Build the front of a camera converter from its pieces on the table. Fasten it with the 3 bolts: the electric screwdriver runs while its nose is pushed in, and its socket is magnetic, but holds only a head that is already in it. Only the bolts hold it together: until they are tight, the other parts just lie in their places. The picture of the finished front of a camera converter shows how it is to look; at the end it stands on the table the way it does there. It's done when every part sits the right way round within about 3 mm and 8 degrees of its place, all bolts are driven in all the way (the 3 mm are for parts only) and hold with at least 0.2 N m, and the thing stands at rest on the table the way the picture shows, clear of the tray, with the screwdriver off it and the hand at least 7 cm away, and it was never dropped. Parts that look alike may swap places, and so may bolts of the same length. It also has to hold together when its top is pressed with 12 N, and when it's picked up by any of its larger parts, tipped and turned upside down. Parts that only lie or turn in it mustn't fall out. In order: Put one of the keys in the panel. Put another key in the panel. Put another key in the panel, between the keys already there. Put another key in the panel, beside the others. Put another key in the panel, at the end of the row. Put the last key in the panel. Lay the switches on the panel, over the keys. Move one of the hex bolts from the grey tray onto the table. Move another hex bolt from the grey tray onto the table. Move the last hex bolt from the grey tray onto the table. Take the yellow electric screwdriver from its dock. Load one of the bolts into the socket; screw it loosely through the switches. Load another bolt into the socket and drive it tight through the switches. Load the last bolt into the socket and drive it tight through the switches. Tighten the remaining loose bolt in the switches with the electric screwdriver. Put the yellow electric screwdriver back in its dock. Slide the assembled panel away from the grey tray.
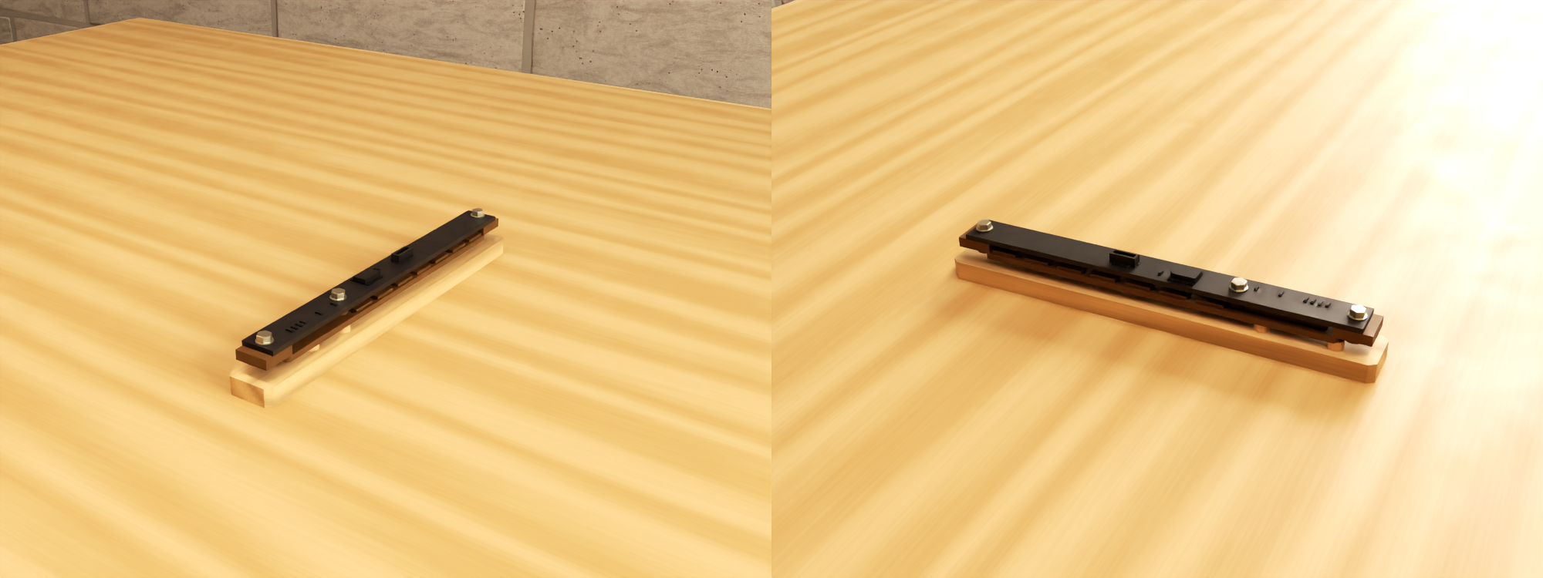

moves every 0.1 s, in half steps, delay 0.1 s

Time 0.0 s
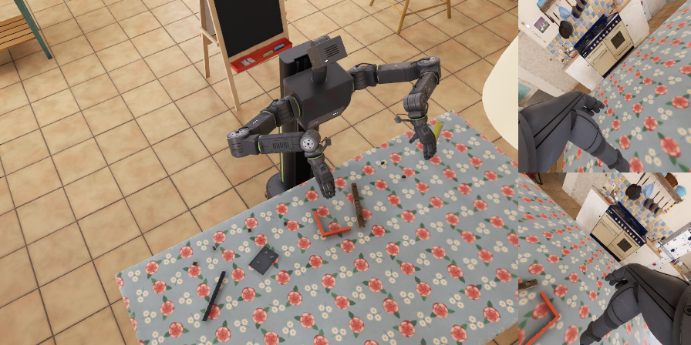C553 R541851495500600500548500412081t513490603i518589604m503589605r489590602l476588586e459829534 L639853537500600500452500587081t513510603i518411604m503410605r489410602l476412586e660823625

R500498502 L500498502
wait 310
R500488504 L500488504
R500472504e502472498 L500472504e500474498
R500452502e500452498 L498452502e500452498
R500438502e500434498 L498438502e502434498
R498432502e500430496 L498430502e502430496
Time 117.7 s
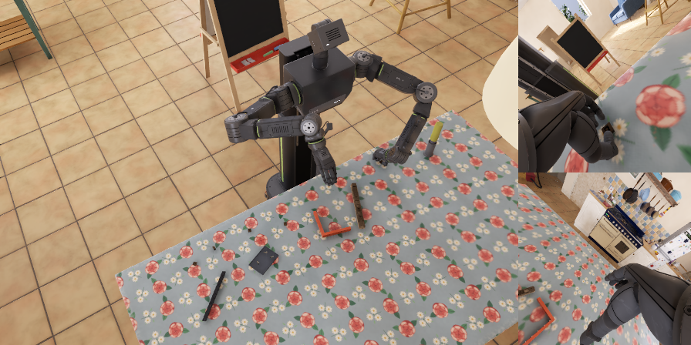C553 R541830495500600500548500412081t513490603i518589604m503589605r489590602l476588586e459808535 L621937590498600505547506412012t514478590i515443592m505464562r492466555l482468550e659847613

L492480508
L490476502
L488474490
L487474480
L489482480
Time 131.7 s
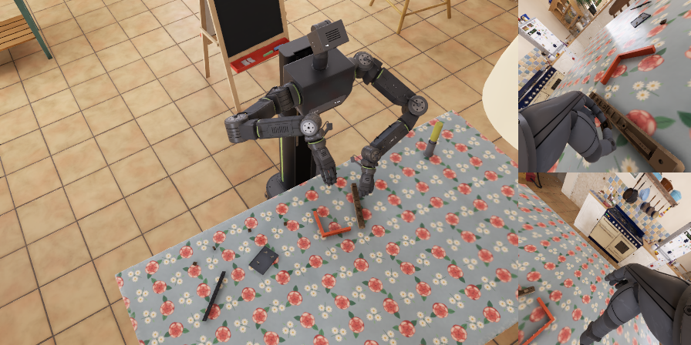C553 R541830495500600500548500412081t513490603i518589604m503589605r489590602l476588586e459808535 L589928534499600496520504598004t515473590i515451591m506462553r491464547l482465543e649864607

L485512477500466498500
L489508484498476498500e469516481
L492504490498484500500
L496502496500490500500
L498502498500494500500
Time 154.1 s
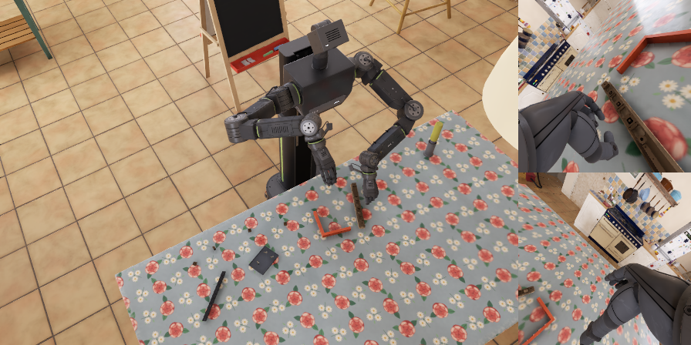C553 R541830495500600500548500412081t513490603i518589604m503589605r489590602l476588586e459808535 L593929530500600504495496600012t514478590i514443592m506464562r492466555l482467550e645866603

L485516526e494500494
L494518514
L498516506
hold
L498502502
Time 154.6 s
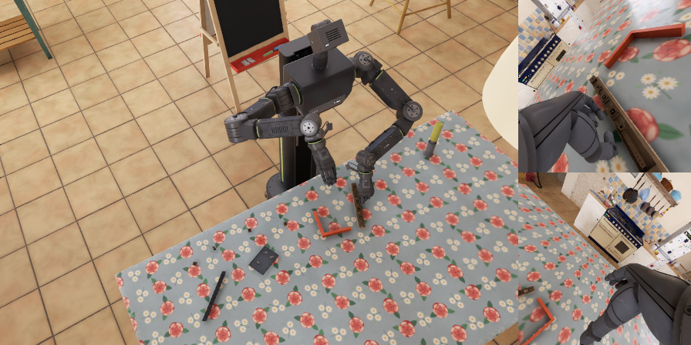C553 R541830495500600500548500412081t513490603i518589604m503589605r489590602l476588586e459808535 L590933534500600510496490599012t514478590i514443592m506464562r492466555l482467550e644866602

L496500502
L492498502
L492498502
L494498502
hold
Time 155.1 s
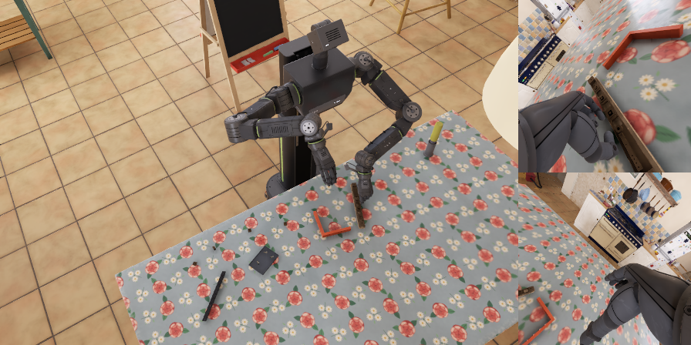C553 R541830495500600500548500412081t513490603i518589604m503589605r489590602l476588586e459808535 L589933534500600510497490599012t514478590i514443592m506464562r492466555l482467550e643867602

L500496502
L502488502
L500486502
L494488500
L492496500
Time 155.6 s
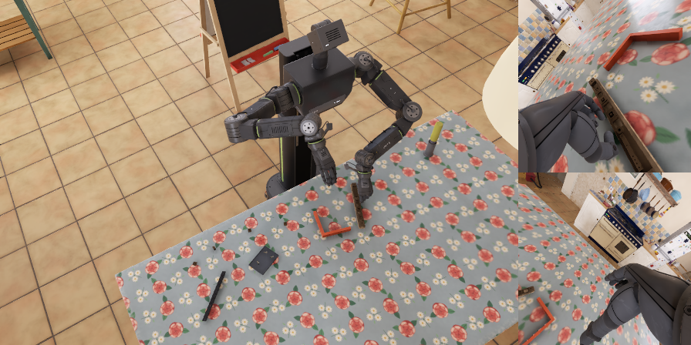C553 R541830495500600500548500412081t513490603i518589604m503589605r489590602l476588586e459808535 L588931534500600510497490599012t514478590i514443592m506464562r492466555l482467550e643866602

L494502502
L498508502
L500510502
L500510502
L498510504
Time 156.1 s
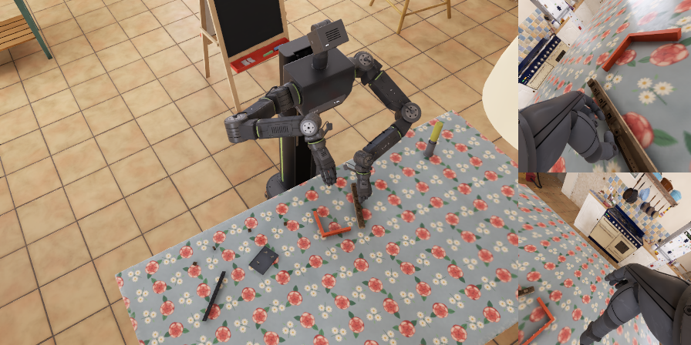C553 R541830495500600500548500412081t513490603i518589604m503589605r489590602l476588586e459808535 L587932534500600510496490599012t514478590i514443592m506464562r492466555l482467550e642867601

hold
hold
L500494502
L500482502
L500478500
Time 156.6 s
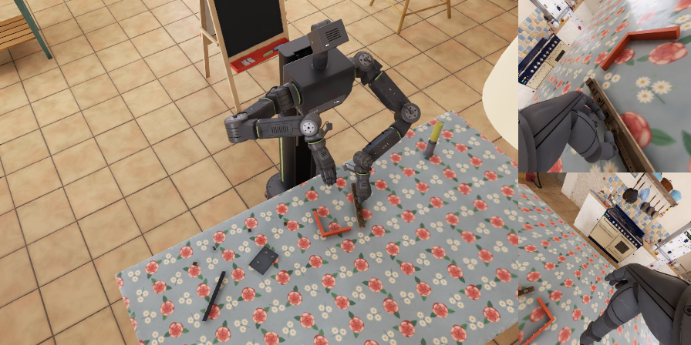C553 R541830495500600500548500412081t513490603i518589604m503589605r489590602l476588586e459808535 L587933534500600510497490599012t514478590i514443592m506464562r492466555l482467550e642868601

hold
L500494496496500500500
L500498490488500500500
L501498484480500499500
L501500480476500499500
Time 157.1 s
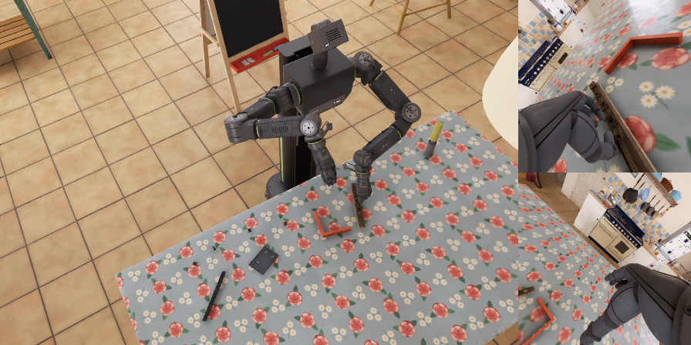C553 R541830495500600500548500412081t513490603i518589604m503589605r489590602l476588586e459808535 L587931532501600506497494600012t514478590i514443592m506464562r492466555l482467550e642867601

L501500484478500499500
L500500490
hold
hold
hold
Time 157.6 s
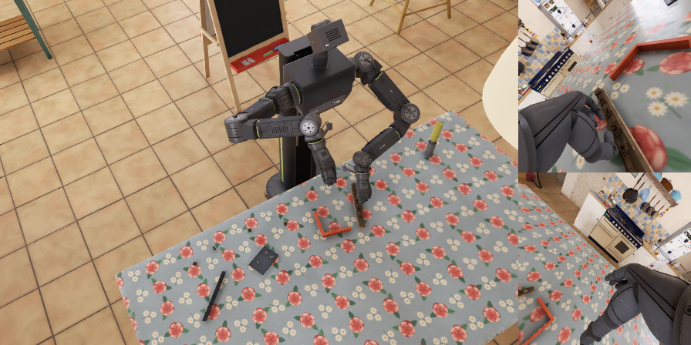C553 R541830495500600500548500412081t513490603i518589604m503589605r489590602l476588586e459808535 L587931529501600495497505600012t514478590i514443592m506464562r492466555l482467550e642870603

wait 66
L502494502
L506484500
L514476494e510478496
L533480483
L549490476
L551498474
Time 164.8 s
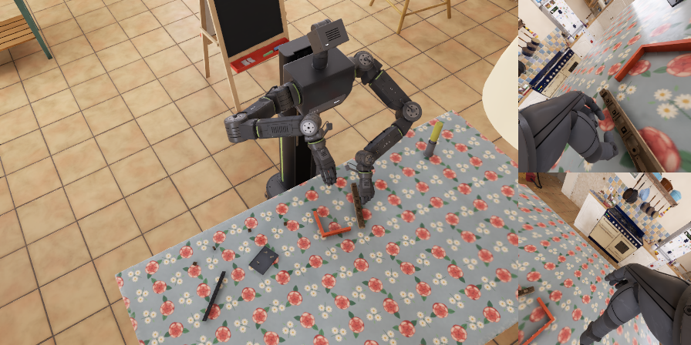C553 R541830495500600500548500412081t513490603i518589604m503589605r489590602l476588586e459807535 L590928527501600495497505600012t514478590i514443592m506464562r492466555l482467550e643867603

L541500479500500502500
L522498489
L510498496
hold
hold
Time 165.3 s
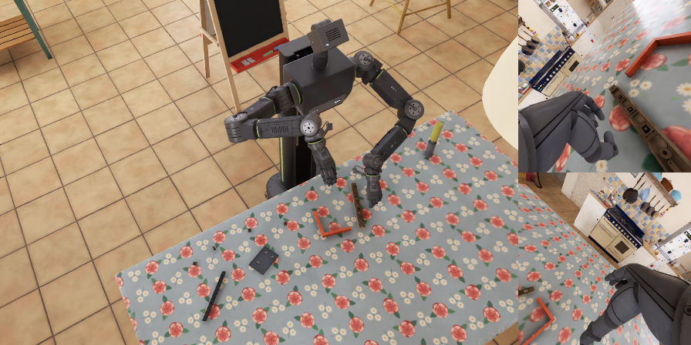C553 R541830495500600500548500412081t513490603i518589604m503589605r489590602l476588586e459807535 L597928523500600495497505600012t514478590i514443592m506464562r492466555l482467550e645865603

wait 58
B500499500
B501495497
B502489494
B502482490
B503474486
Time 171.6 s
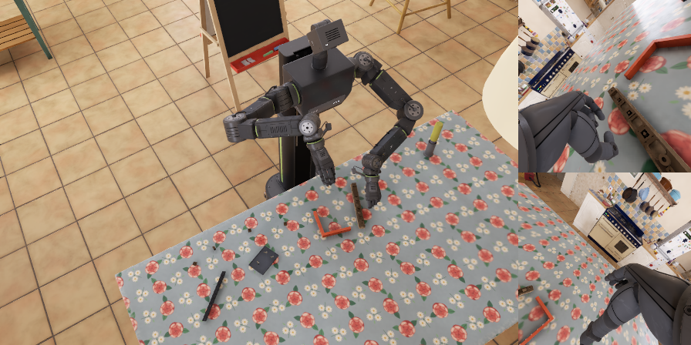C553 R539829495500600500548500412081t513490603i518589604m503589605r489590602l476588586e457807534 L595928522500600495497505600012t514478590i514443592m506464562r492466555l482467550e643865601

B504467482
B505461478
B505456475
B506451473
B506446470
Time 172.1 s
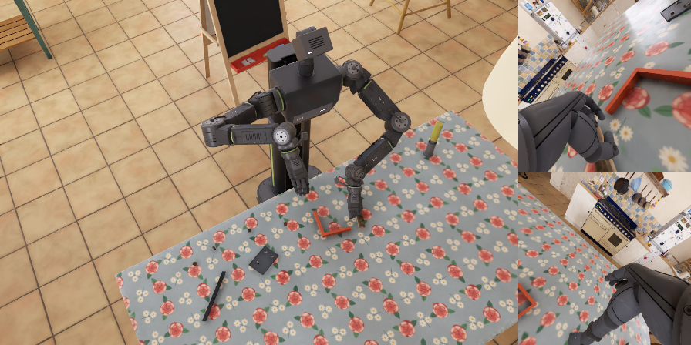C553 R512830483500600500541500409081t513490603i518589604m503589605r489590602l476588586e434807530 L570928507499600495505505600012t514478590i514443592m506464562r492466555l482467550e625865583

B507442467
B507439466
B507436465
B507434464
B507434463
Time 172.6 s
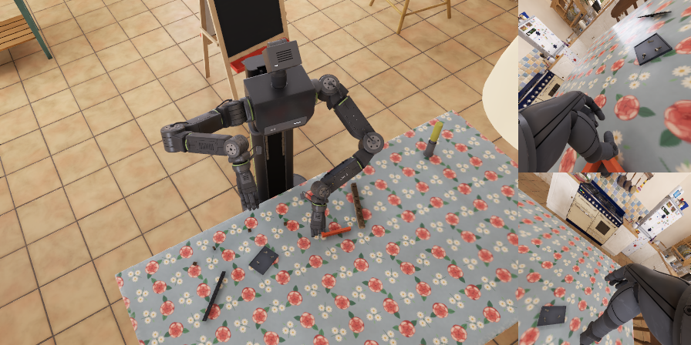C553 R467830470500600500530500405081t513490603i518589604m503589605r489590602l476588586e395807526 L527928486499600495517505598012t514478590i514443592m506464562r492466555l482467550e591865555

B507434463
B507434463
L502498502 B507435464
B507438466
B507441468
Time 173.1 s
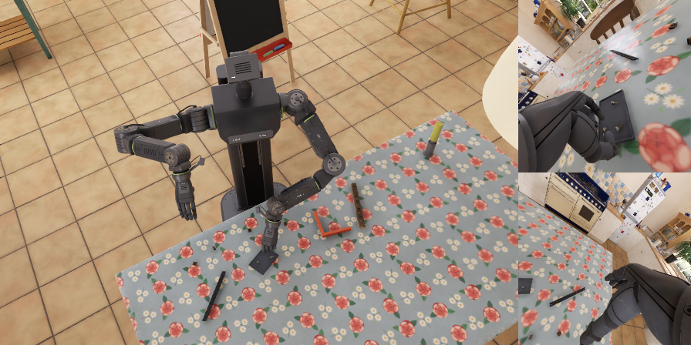C553 R414830462500600500516500401081t513490603i518589604m503589605r489590602l476588586e350807527 L476928469498600495530505595012t514478590i514443592m506464562r492466555l482467550e549865528

B506445469
B506450471
B505455475
B505460478
B504466481
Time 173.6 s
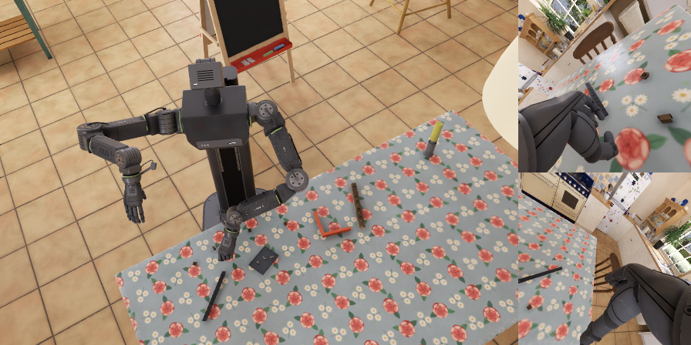C553 R371830460500600500505500400081t513490603i518589604m503589605r489590602l476588586e315807532 L433928461498600495541505591012t514478590i514443592m506464562r492466555l482467550e512865512

B504473485
B503480489
B502487493
B500494497
hold
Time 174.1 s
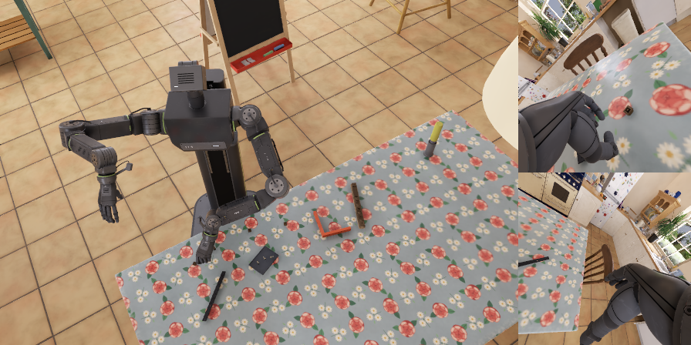C553 R350830461500600500500500400081t513490603i518589604m503589605r489590602l476588586e299807536 L413928458498600496545505589012t514478590i514443592m506464562r492466555l482467550e495865505

hold
hold
hold
hold
hold
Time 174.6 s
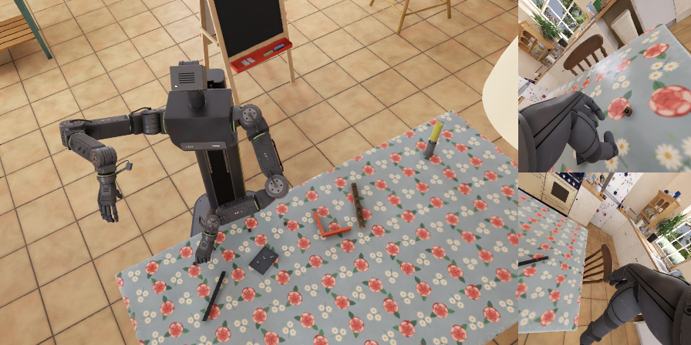C553 R351830461500600500500500400081t513490603i518589604m503589605r489590602l476588586e299807536 L413928459498600496546505589012t514478590i514443592m506464562r492466555l482467550e494865505

hold
hold
hold
hold
hold
hold
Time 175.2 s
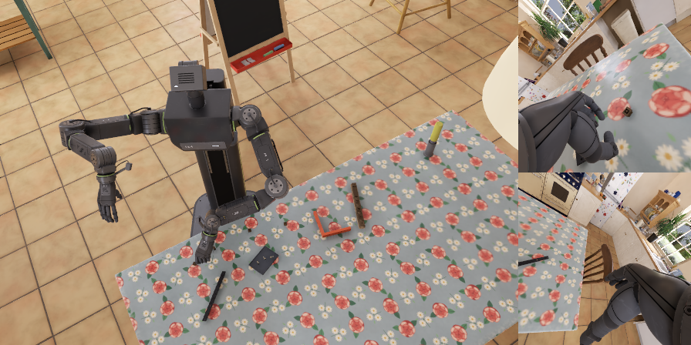C553 R350830461500600500500500400081t513490603i518589604m503589605r489590602l476588586e299807536 L413928459498600496546505589012t514478590i514443592m506464562r492466555l482467550e494865505

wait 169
L502494502
L502486502
L500480502
L500480502
L500486502
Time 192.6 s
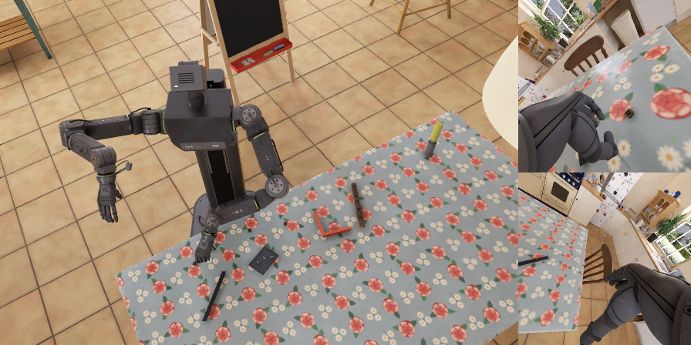C553 R350830461500600500500500400081t513490603i518589604m503589605r489590602l476588586e299807536 L413926459498600495546505589012t514478590i514443592m506464562r492466555l482467550e495864505

L502492502
hold
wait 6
L498498504
L492498510502502504500
L481496519504502510500e500524512
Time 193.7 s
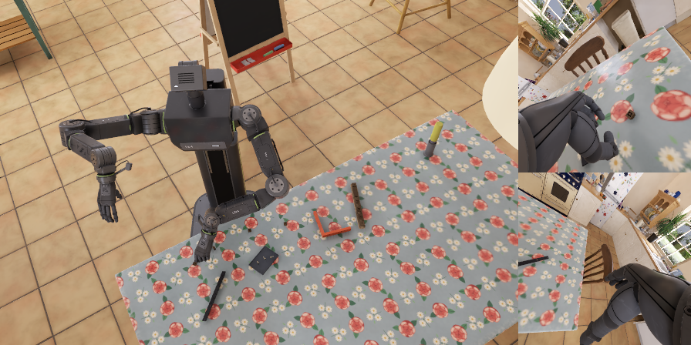C553 R350830461500600500500500400081t513490603i518589604m503589605r489590602l476588586e299807536 L413924459498600496545505589012t514478590i514443592m506464562r492466555l482467550e495863505

L471492531507504516500e501542524
L465486539509504520500e501560536
L465480543509504526500e500570548
L473476541509502530500e502580562
L487472536509500532500e505586578
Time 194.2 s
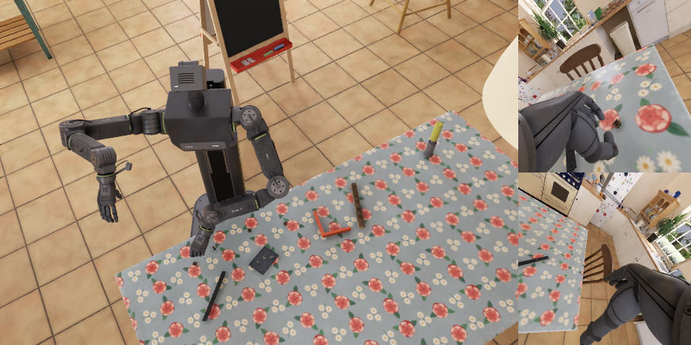C553 R350830461500600500500500400081t513490603i518589604m503589605r489590602l476588586e299807536 L407923464488599501547505588012t514478590i514443592m506464562r492466555l482467550e495873510

L511472528507494534500e507590594
L539474519505488532500e508590610
L574484510503482528500e510584626
L610498508499476520500e511574640
L646516511498470512500e513560653
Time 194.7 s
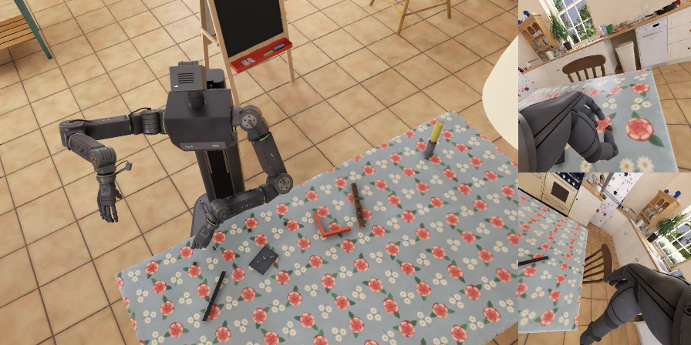C553 R350830461500600500500500400081t513490603i518589604m503589605r489590602l476588586e299807536 L408916471462592506541511591012t514478590i514443592m506464562r492466555l482467550e497892531

L675530520498466502500e515546661
L699540535498464492500e515528663
L712544553499466482500e515512661
L716544571501468472500e515496655
L711538585503470466500e515482643
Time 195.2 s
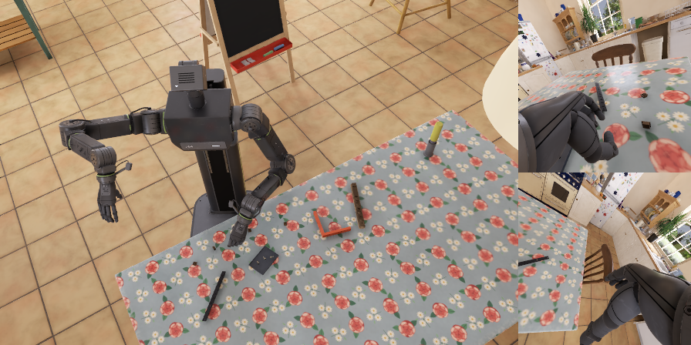C553 R350830461500600500500500400081t513490603i518589604m503589605r489590602l476588586e299807536 L446922475460592495518513598012t514478590i514443592m506464562r492466555l482467550e501901566

L697528593503474462500e514472629
L677516594505480460500e512466612
L653506589507486462500e509464592
L623498578507490466500
L594496561507492472500e506470554
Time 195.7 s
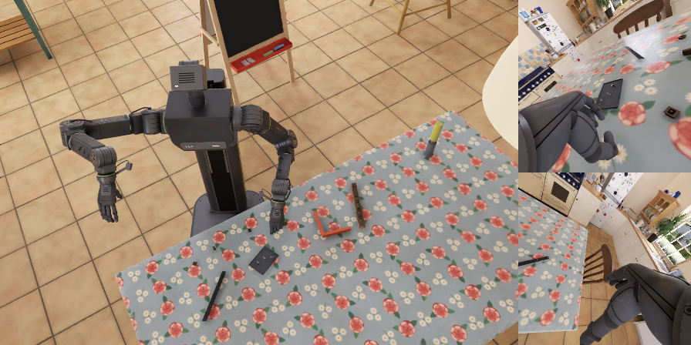C553 R351830462500600500500500400081t513490603i518589604m503589605r489590602l476588586e299807536 L489927494486599492503509600012t514478590i514443592m506464562r492466555l482467550e505895594

L563494542505496480500
L533496523
L514498510
hold
hold
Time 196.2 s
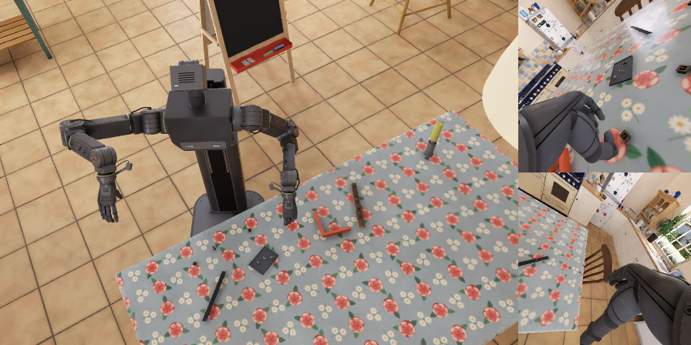C553 R351830461500600500500500400081t513490603i518589604m503589605r489590602l476588586e299807536 L503927502499600495500505600012t514478590i514443592m506464562r492466555l482467550e506890602

hold
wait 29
L500500502500506500500
L500502502500514500500
L498506502500530498500
L498510504500544498500e556464492
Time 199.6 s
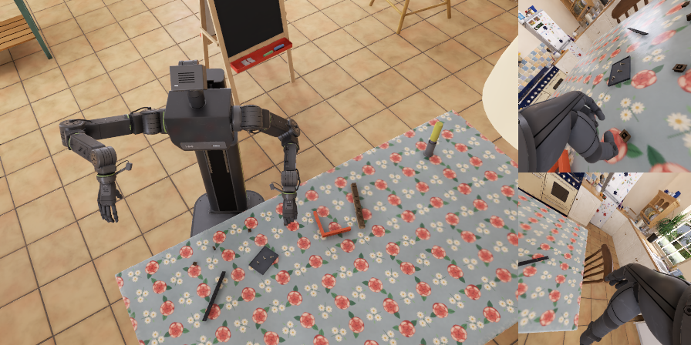C553 R351830461500600500500500400081t513490603i518589604m503589605r489590602l476588586e299807536 L503927502500600495506505600012t514478590i514443592m506464562r492466555l482467550e508889602

L498512504502554500500
L498512504502560500500
L498512504500564500500
L498512504500568500500
L498512504500568500500
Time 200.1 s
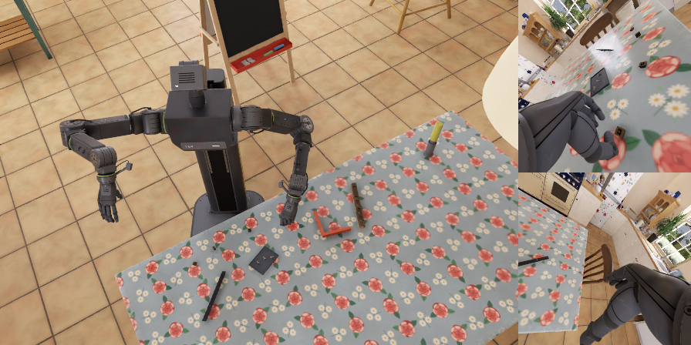C553 R351830461500600500500500400081t513490603i518589604m503589605r489590602l476588586e299807536 L502930503499600496547504588012t514478590i514443592m506464562r492466555l482467550e522879598

L496512502500566500500e544468447
L496512502500566500500
L496512502500566500500
L498512504502568500500
L498512502502566500500
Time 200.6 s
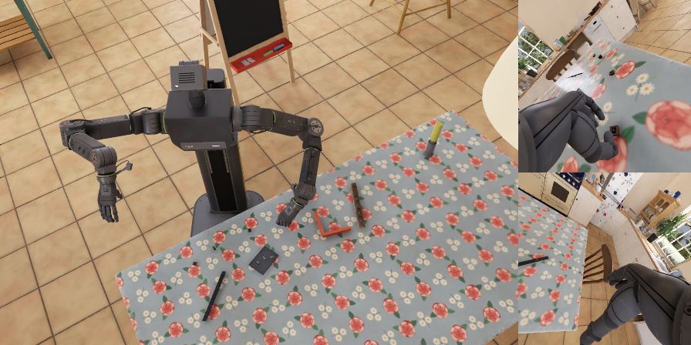C553 R351830461500600500500500400081t513490603i518589604m503589605r489590602l476588586e299807536 L501933503498600497585503553012t514478590i514443592m506464562r492466555l482467550e532871586

L498512502502562500500
L496510502500554500500
L496512502500538500500
L498516504500522500500
L500520502
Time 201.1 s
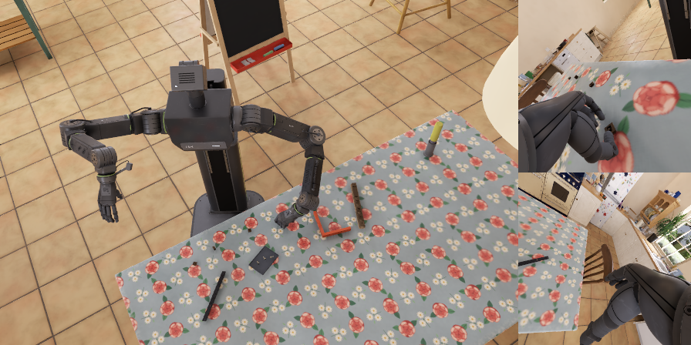C553 R351830461500600500500500400081t513490603i518589604m503589605r489590602l476588586e299807536 L501936503497600499599503515012t514478590i514443592m506464562r492466555l482467550e534872575

L500520504
L498514502
hold
hold
hold
hold
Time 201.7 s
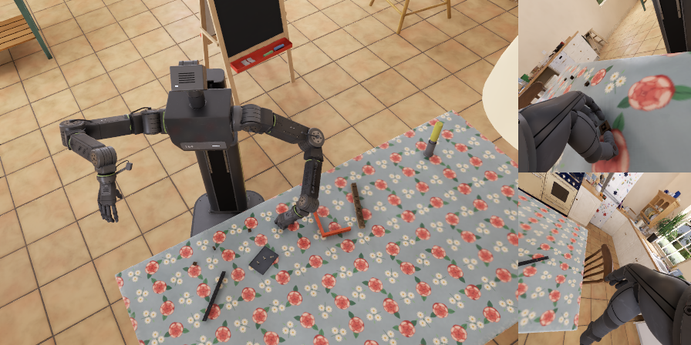C553 R351830462500600500500500400081t513490603i518589604m503589605r489590602l476588586e299807536 L500939504497600500599503513012t514478590i514443591m506464562r492466555l482467550e533874574

hold
Lt500500501
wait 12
L502502502
L504502500
L506504498t500496500i500504500
Lt500496500
Li501505500
Li501505500
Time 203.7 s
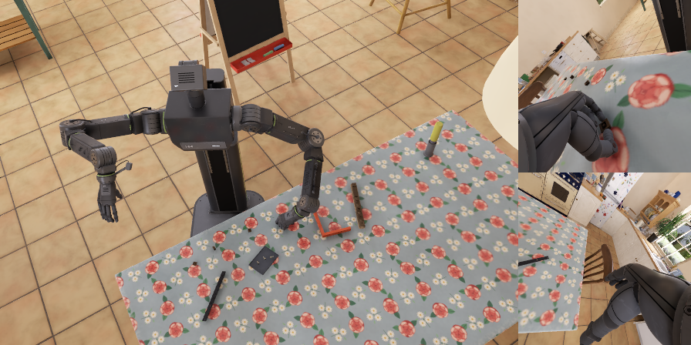C553 R350830462500600500500500400081t513490603i518589604m503589605r489590602l476588586e299807536 L501939503497600500599503513008t515475590i515446591m506464562r492466555l482467550e533874573

L500502502t500498501
Li500504501
Lt500501500i500501500
Lt500498498i500503498m500500498r500500498l500500499
Lt500497498m500500497l500500498
Lt501496499i501504499r500500497
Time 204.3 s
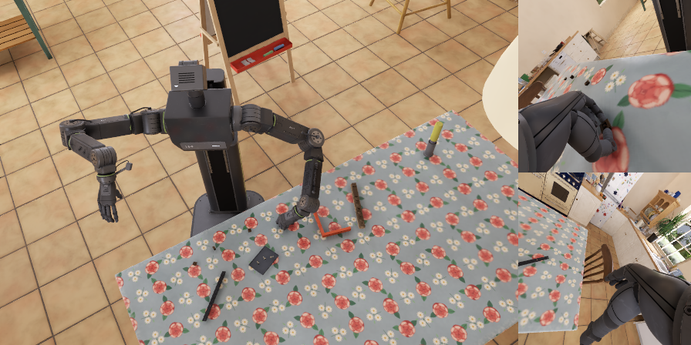C553 R351830462500600500500500400081t513490603i518589604m503589605r489590602l476588586e299807536 L501939503497600500599503513005t515474590i515450591m506464562r492466555l482467550e533874573

Lm500500497l501500498
Lm500500497r500500498l501500498
Lt500495499i500504499r500500498
Lm500500497r500500498l500500498
Lr500500498l500500498
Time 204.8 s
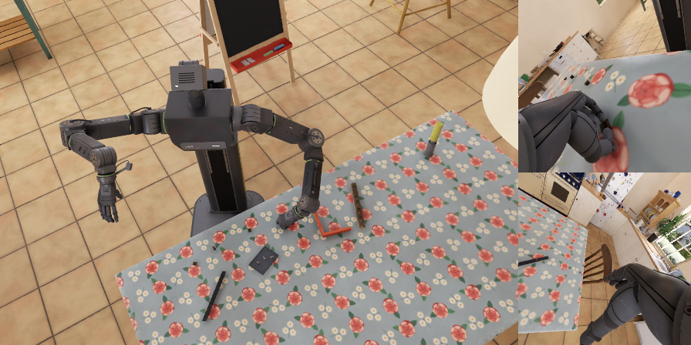C553 R351830462500600500500500400081t513490603i518589604m503589605r489590602l476588586e299807536 L501939503497600500599503513004t515474590i515450591m506464557r492466551l483467546e533874573

L500492500i501505498m500500497r500500498
L498474500r500500498l500499498
L504448502t501495498m500499498r500499498e528452499
L512422506
L526424509500492500500l500499499
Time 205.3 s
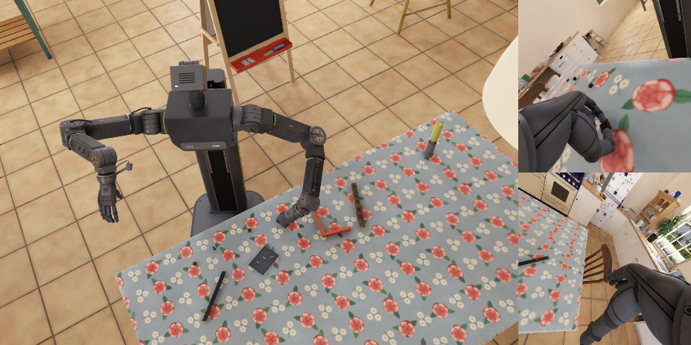C553 R351830461500600500500500400081t513490603i518589604m503589605r489590602l476588586e299807536 L502934503497600500599503513004t515473590i515450591m506463553r492466548l482466544e534871574

L538444513500478500500r500499499
L552472516500468500500
L563490520500462500500l500499500
L571498522500460500500r499499499
L573502522500460500500
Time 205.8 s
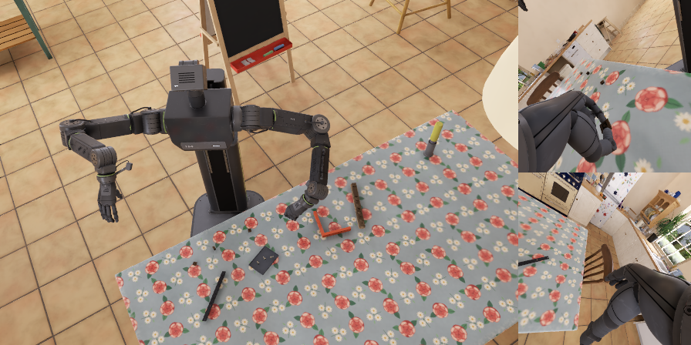C553 R351830461500600500500500400081t513490603i518589604m503589605r489590602l476588586e299807536 L512925506497600499595503532004t515473590i515451591m506463553r492465547l482465543e539861581

L575502520500460500500
L575504518500460500500
L577504519500460500500
L577506519500460500500
L577506521500458498500
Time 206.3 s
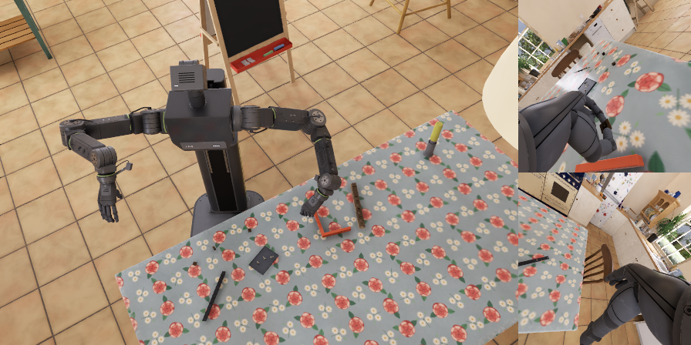C553 R351830461500600500500500400081t513490603i518589604m503589605r489590602l476588586e299807536 L529925510497600498581504559004t515473590i515451591m506463553r491464547l482465543e535863591

L573506520500458498500
L573504522500460498500
L575504522500460500500
L577504523500460500500
L577506523500460500500
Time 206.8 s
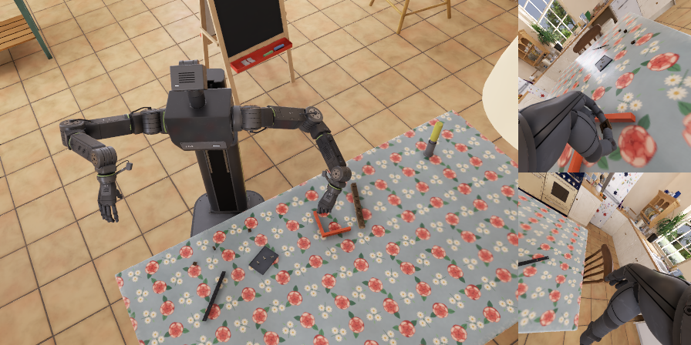C553 R351830462500600500500500400081t513490603i518589604m503589605r489590602l476588586e299807536 L546927514498600497559504581004t515473590i515451591m506463553r491464547l482465543e532865597

L575504520500460498500e498498508
L575502520500460498500
L573502522502460498500
L573504524500460500500
L573504522500460500500
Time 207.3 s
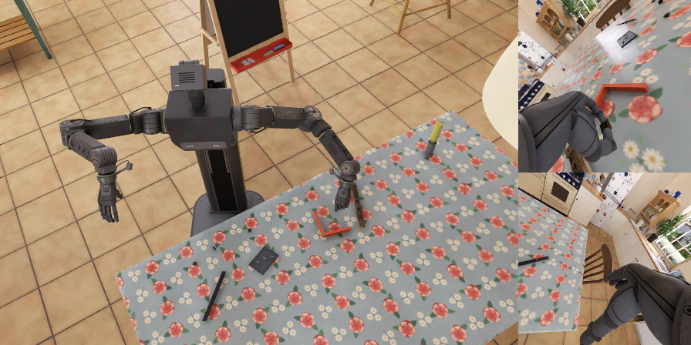C553 R351830461500600500500500400081t513490603i518589604m503589605r489590602l476588586e299807536 L563928518499600497532503595004t515473590i515451591m506463553r491464547l482465543e531865598

L575504520500458498500
L573502518500460498500
L568502516500464498500
L552500512500472498500e508494490
L536500509500482498500
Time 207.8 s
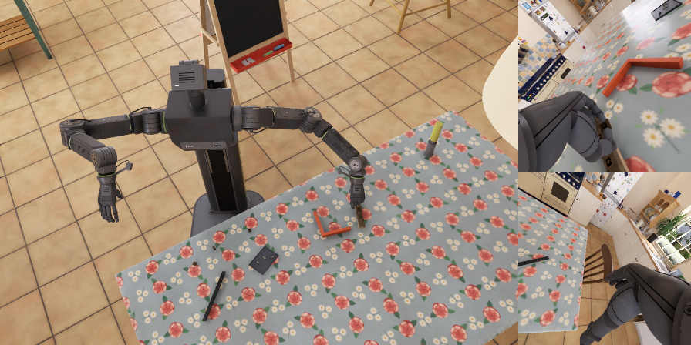C553 R351830461500600500500500400081t513490603i518589604m503589605r489590602l476588586e299807536 L579928522500600496503504600004t515473590i515451591m506463553r491464547l482465543e532866597

L522500507500488498500
L514500504500492500500
L510500502500494500500
hold
hold
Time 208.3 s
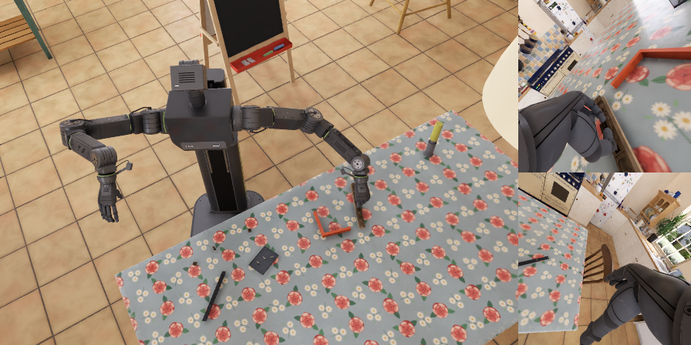C553 R351830462500600500500500400081t513490603i518589604m503589605r489590602l476588586e299807536 L584929523500600496494503600004t515473590i515451591m506463553r491464547l482465543e533865596

hold
hold
L498498502
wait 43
Li501504499
hold
hold
Li500504498
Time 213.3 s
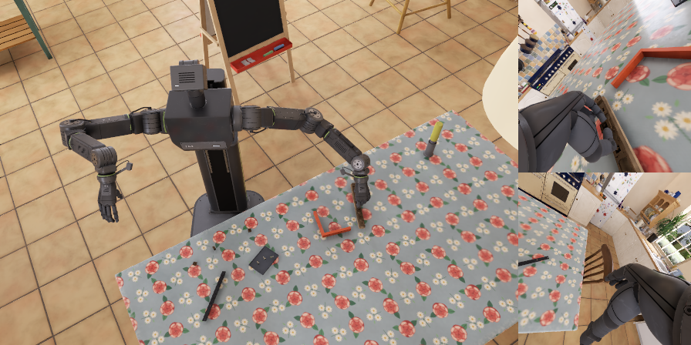C553 R351830461500600500500500400081t513490603i518589604m503589605r489590602l476588586e299807536 L584929523500600496494504600004t515473590i516451592m506463553r491464547l482465543e533865595

Lt501495498
hold
hold
hold
hold
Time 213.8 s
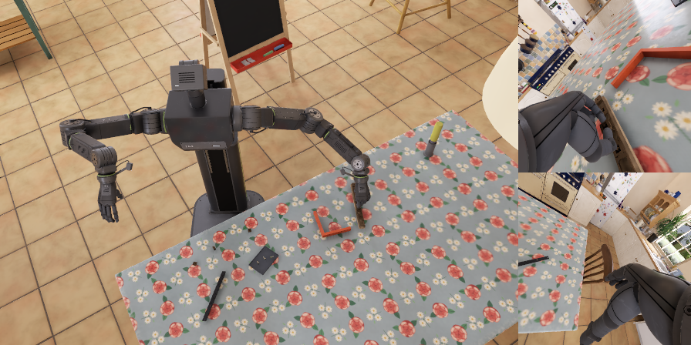C553 R351830461500600500500500400081t513490603i518589604m503589605r489590602l476588586e299807536 L584929523500600496494504600004t515473590i515451592m506463553r491464547l482465543e533865595

L502502504
L508512506
L510518508
L508518506
L504516504
L500514504
